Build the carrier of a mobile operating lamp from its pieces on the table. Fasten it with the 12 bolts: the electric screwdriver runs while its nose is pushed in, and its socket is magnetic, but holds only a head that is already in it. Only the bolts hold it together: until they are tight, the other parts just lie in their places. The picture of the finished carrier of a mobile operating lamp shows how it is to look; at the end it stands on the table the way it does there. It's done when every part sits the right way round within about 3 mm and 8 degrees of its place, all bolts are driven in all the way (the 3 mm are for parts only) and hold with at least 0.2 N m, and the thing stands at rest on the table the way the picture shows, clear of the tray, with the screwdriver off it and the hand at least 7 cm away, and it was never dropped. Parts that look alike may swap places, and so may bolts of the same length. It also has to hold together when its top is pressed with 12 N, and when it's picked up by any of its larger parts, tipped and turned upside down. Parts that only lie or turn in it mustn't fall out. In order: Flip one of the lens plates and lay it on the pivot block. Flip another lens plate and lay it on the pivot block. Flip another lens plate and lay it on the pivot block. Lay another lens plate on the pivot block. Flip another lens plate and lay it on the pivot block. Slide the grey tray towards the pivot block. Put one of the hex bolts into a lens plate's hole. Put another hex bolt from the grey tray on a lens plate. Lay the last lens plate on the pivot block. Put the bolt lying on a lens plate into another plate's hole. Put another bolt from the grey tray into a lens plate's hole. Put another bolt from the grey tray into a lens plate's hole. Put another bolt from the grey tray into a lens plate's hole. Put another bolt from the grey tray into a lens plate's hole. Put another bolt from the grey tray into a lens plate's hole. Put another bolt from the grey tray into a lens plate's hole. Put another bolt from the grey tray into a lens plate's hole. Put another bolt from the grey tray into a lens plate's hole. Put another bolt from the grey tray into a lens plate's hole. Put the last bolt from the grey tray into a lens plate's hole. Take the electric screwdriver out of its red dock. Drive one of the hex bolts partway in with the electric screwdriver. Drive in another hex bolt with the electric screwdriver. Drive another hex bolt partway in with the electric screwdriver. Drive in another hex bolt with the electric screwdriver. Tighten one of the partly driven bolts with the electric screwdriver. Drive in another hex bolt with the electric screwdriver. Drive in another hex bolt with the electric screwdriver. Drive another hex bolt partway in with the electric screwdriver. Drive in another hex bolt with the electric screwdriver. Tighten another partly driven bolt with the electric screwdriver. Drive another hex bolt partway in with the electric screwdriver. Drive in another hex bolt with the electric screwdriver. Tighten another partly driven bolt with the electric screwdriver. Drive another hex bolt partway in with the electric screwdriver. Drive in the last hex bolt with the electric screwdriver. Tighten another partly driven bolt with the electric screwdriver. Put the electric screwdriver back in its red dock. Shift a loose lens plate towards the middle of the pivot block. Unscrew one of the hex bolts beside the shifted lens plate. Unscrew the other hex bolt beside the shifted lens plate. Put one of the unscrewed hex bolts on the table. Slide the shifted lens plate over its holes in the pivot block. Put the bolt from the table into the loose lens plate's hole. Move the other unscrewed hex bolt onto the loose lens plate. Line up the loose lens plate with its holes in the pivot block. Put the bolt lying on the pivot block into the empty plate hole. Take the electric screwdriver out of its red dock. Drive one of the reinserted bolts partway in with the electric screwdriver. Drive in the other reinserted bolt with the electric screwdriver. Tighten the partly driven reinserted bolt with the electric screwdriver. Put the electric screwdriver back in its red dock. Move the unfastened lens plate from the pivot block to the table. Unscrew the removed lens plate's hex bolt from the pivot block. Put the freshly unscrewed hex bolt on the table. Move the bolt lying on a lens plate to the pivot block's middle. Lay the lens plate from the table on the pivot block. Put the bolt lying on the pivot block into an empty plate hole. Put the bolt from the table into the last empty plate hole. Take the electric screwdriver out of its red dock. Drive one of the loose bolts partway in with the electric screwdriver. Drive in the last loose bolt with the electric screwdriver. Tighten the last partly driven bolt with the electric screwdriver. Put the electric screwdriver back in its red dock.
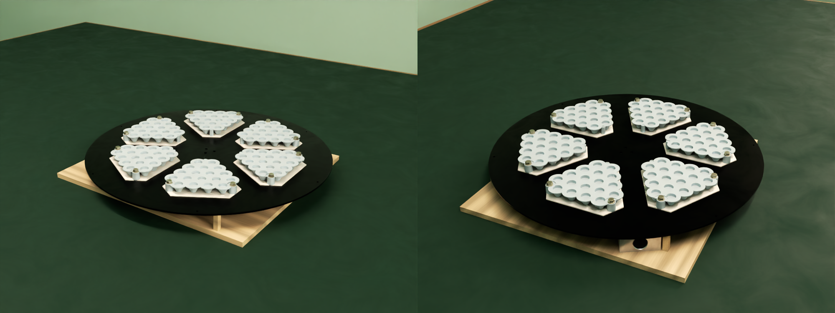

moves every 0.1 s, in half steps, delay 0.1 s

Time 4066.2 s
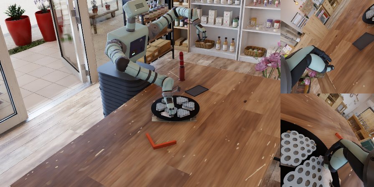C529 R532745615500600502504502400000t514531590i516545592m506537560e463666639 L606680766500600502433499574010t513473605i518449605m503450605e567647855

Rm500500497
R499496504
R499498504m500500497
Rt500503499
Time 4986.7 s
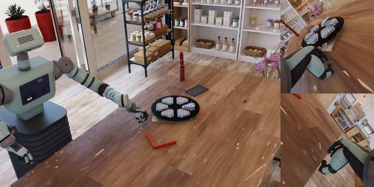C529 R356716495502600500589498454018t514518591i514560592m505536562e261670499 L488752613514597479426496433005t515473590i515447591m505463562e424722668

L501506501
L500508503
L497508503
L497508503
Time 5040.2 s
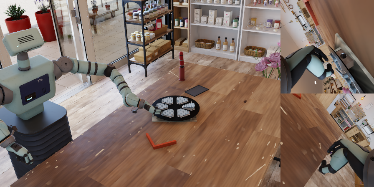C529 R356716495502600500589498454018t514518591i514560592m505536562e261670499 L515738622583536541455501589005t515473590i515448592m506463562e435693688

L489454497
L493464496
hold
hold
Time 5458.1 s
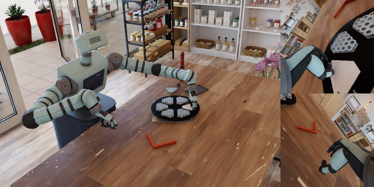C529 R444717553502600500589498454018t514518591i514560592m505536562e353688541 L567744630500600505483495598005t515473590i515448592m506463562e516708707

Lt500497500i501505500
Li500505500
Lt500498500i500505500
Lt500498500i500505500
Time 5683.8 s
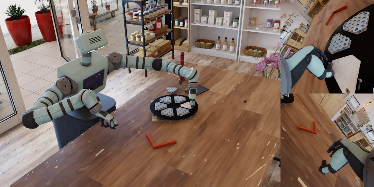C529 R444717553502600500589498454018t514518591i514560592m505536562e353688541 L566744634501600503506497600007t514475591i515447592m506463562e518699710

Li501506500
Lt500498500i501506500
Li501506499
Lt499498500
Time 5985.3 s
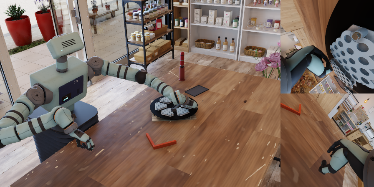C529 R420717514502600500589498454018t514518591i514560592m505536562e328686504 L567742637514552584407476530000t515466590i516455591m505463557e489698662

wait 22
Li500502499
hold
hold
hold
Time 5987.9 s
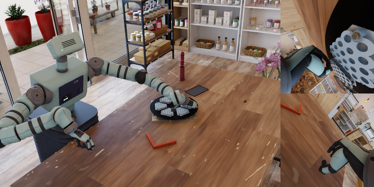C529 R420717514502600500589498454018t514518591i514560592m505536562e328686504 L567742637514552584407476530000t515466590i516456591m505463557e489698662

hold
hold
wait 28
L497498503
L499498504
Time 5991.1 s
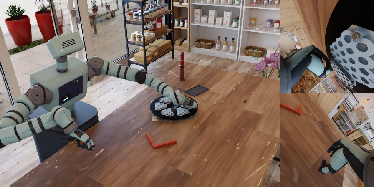C529 R420717514502600500589498454018t514518591i514560592m505536562e328686504 L567742637514552584407476530000t515466590i516456591m505463557e489699662

L500498503
L499498501
L496498501
hold
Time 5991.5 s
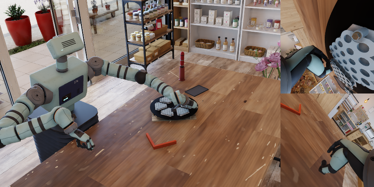C529 R420717514502600500589498454018t514518591i514560592m505536562e328686504 L567743637514552584407476530000t515466590i516456591m505463557e489699661

hold
hold
hold
hold
Li500501500
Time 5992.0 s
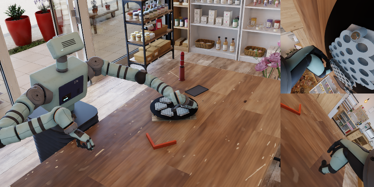C529 R420717514502600500589498454018t514518591i514560592m505536562e328686504 L567743637514552584407476530000t515466590i516456591m505463557e489699661

hold
hold
Lt500498499i500501499
hold
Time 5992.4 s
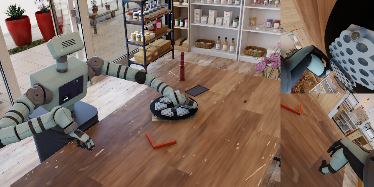C529 R420717514502600500589498454018t514518591i514560592m505536562e328686504 L567743637514552584407476530000t515466590i516456591m505463557e489699661

hold
hold
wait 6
Lt501498500
hold
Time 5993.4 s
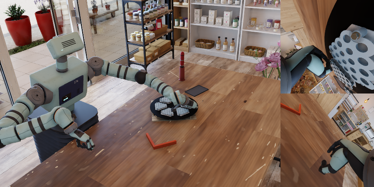C529 R420717514502600500589498454018t514518591i514560592m505536562e328686504 L567743637514552584407476530000t515466590i516455591m505463557e489699661

hold
hold
hold
Li500502499
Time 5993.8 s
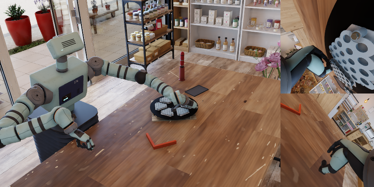C529 R420717514502600500589498454018t514518591i514560592m505536562e328686504 L567743637514552584407476530000t515466591i516455591m505463557e489699661

hold
hold
hold
hold
hold
hold
hold
Lt500498499
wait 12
Li500502500
hold
hold
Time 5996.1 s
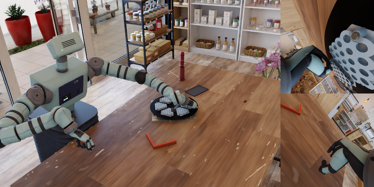C529 R420717514502600500589498454018t514518591i514560592m505536562e328686504 L567743637514552584407476530000t515466591i516455591m505463557e489699661

L496498501501500496500
L496498501503500494500
L497496503506500494500
L497496503509500492500
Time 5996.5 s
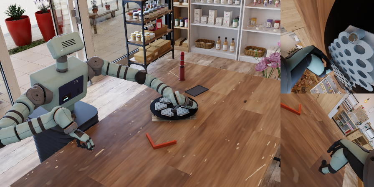C529 R420717514502600500589498454018t514518591i514560592m505536562e328686504 L567743637515550585407478529000t515466591i516455592m505463557e488699661

L496496501509500492500
L497498500506500492500
L497498500506500492500
L497498500509500492500
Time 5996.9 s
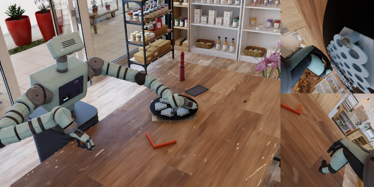C529 R420717514502600500589498454018t514518591i514560592m505536562e328686504 L567743637518545588406483528000t515466591i516456592m505463557e488701660

L494498500507500493500e497500483
L496496501504500493500
L499496501506500494500
hold
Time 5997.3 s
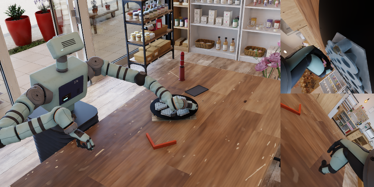C529 R420717514502600500589498454018t514518591i514560592m505536562e328686504 L567743636520539590405487527000t515466591i516456592m505463557e487701658

hold
Lt499498498
hold
hold
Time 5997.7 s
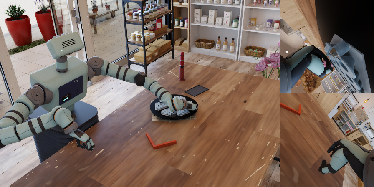C529 R420717514502600500589498454018t514518591i514560592m505536562e328686504 L567743636520538590405487527000t515466591i516456592m505463557e487701658

hold
hold
hold
hold
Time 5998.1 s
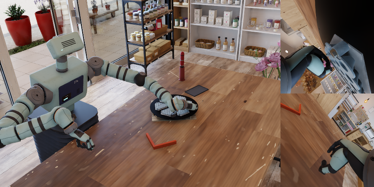C529 R420717514502600500589498454018t514518591i514560592m505536562e328686504 L567743636520538590405487527000t514466590i516455592m505463557e487701658

Lt501498499
hold
hold
Li500502498
hold
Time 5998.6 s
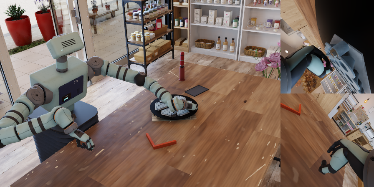C529 R420717514502600500589498454018t514518591i514560592m505536562e328686504 L567743636520538590405487527000t514466590i516455592m505463557e487701658

hold
hold
hold
hold
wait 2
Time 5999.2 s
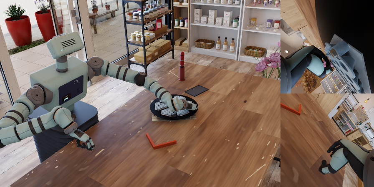C529 R420717514502600500589498454018t514518591i514560592m505536562e328686504 L567743636520538590405487527000t514466590i516455591m505463557e487701658

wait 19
Lt500499500
hold
hold
hold
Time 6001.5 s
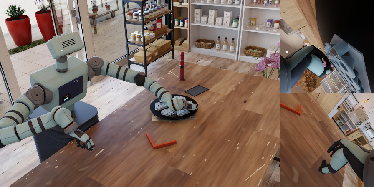C529 R420717514502600500589498454018t514518591i514560592m505536562e328686504 L567743636520538590405487527000t514466590i516455591m505463557e487701658

L496496501t500498499
hold
L496496504
L494496503
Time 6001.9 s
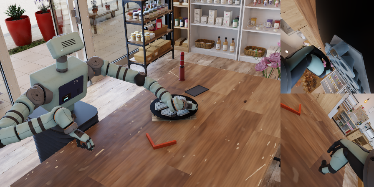C529 R420717514502600500589498454018t514518591i514560592m505536562e328686504 L567743636520538590405487527000t514466591i516456591m505463557e487701658

hold
hold
L496498504
hold
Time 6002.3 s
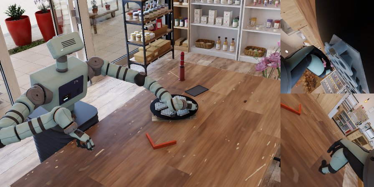C529 R420717514502600500589498454018t514518591i514560592m505536562e328686504 L566743636520538590405487527000t514466591i516456591m505463557e487701659

hold
L496496501
hold
hold
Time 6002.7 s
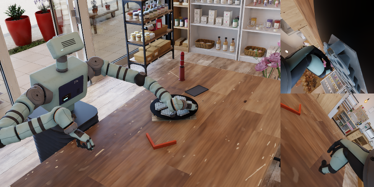C529 R420717514502600500589498454018t514518591i514560592m505536562e328686504 L566743636520538590405487527000t514466591i516456591m505463557e487701659

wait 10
Li500501500
hold
hold
Lt501498499
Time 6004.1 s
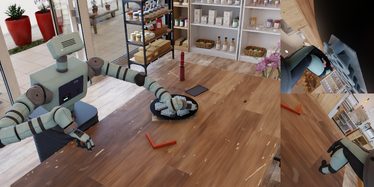C529 R420717514502600500589498454018t514518591i514560592m505536562e328686504 L566743636520538590405487527000t514466590i516455591m505463557e487701659

Li501502499
hold
Li500502499
Lt500498499
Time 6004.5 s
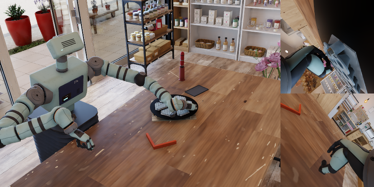C529 R420717514502600500589498454018t514518591i514560592m505536562e328686504 L566743636520538590405487527000t515466590i516455592m505463557e487701659

hold
hold
hold
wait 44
Lt499498499
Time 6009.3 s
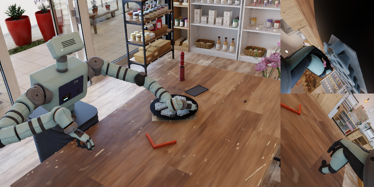C529 R420717514502600500589498454018t514518591i514560592m505536562e328686504 L566743636520538590405487527000t515466591i516455591m505463557e487701659

hold
hold
Lt500498499
hold
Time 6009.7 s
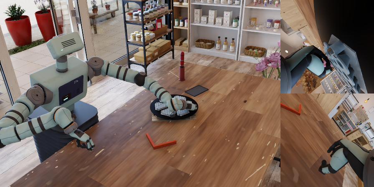C529 R420717514502600500589498454018t514518591i514560592m505536562e328686504 L566743636520538590405487527000t514466590i516455592m505463557e487701659

hold
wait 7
Li501503498
hold
hold
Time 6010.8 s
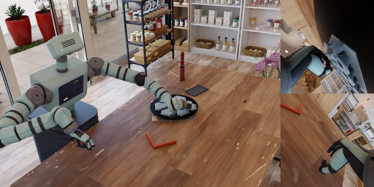C529 R420717514502600500589498454018t514518591i514560592m505536562e328686504 L566743636520538590405487527000t514466591i516455591m505463557e487701659

hold
hold
hold
hold
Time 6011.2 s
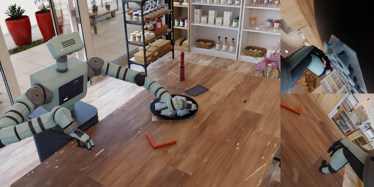C529 R420717514502600500589498454018t514518591i514560592m505536562e328686504 L566743636520538590405487527000t514466591i516455591m505463557e487701659

hold
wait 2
Lt501498499
Li500502499
hold
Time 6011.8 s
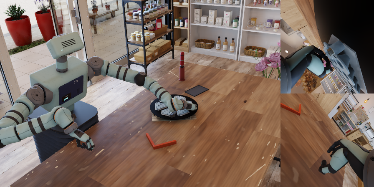C529 R420717514502600500589498454018t514518591i514560592m505536562e328686504 L566743636520538590405487527000t514466591i516455591m505463557e487701659

hold
L499496501
hold
L499496501
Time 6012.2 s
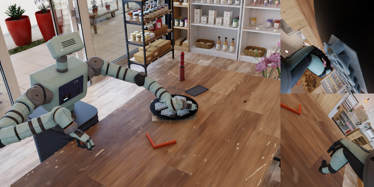C529 R420717514502600500589498454018t514518591i514560592m505536562e328686504 L566743636520538590405487527000t515466591i516455591m505463557e487701659

hold
L497496503
hold
hold
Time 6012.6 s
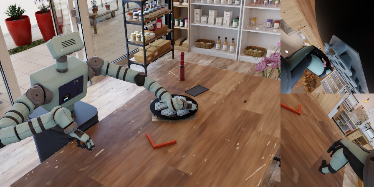C529 R420717514502600500589498454018t514518591i514560592m505536562e328686504 L567743636520538590405487527000t515466591i516455591m505463557e487701658

hold
hold
hold
hold
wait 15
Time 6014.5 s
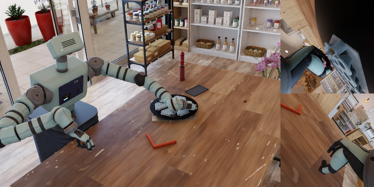C529 R420717514502600500589498454018t514518591i514560592m505536562e328686504 L567743636520538590405487527000t515466591i516455591m505463557e487701658

hold
hold
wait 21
L499496504
hold
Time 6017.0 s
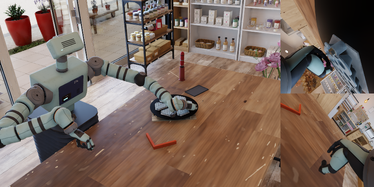C529 R420717514502600500589498454018t514518591i514560592m505536562e328686504 L567743636520538590405487527000t515466591i516455591m505463557e487701659

hold
hold
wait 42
Lt500499500i500501500
Lt500501500i500499500
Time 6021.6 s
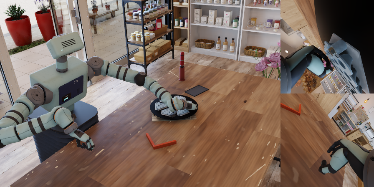C529 R420717514502600500589498454018t514518591i514560592m505536562e328686504 L567743636520538590405487527000t515466591i516455591m505463557e487701659

hold
Lt500502500i500498500
Lt500502500i500498500m500500502
Lm500500503
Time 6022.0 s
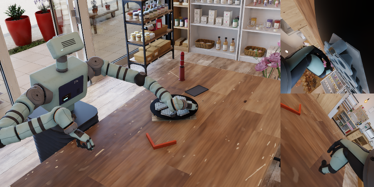C529 R420717514502600500589498454018t514518591i514560592m505536562e328686504 L567743636520538590405487527000t515467591i516454591m505463557e487701659

Li499499500m500500504
hold
Lm500500502
hold
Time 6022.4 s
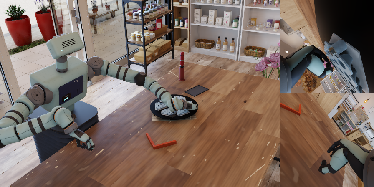C529 R420717514502600500589498454018t514518591i514560592m505536562e328686504 L567743636520538590405487527000t515468591i515453591m505463561e487701659

hold
hold
hold
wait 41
Lt500503500i500497500
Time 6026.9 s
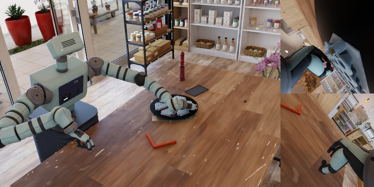C529 R420717514502600500589498454018t514518591i514560592m505536562e328686504 L567743636520538590405487527000t515468591i515453591m505463562e487701659

L499496501t500505500i500495500
L499494501t500504500
hold
hold
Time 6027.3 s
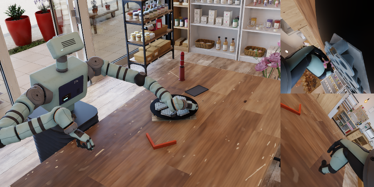C529 R420717514502600500589498454018t514518591i514560592m505536562e328686504 L567742636520538590405487527004t515472591i515448591m505463562e487701658

L494496500
L494492497
L493484493
L492472489
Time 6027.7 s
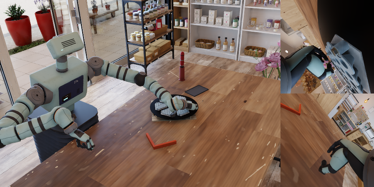C529 R420717514502600500589498454018t514518591i514560592m505536562e328686504 L566742635520538590405487527005t515473591i515448592m505463562e488700658

L492456486
L493446487
L496450493
L497462497
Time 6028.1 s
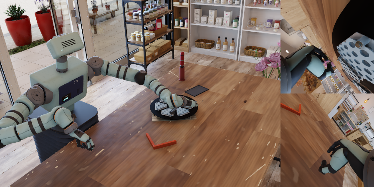C529 R420717514502600500589498454018t514518591i514560592m505536562e328686504 L565732632520538590405487527005t515473591i515448592m505463562e489697658

L497480497
L497492500
hold
hold
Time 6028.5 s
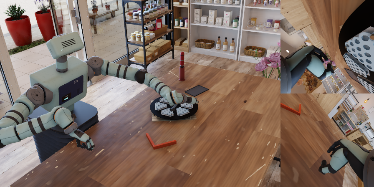C529 R420717514502600500589498454018t514518591i514560592m505536562e328686504 L565729631520538590405487527005t515473591i515448592m505463562e489696658

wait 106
L497496503499500499500t500501500i499499500
L494496500494500500500
L492494494487502504500
L487492490479502507500
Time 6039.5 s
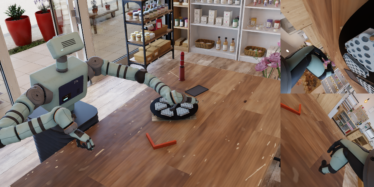C529 R420717514502600500589498454018t514518591i514560592m505536562e328686504 L565729630521542588405487528006t515474591i515447592m505463562e489696660

L485492487472502508500
L483492486469502508500e505488523
L483492486467502510500
L483492486466502511500
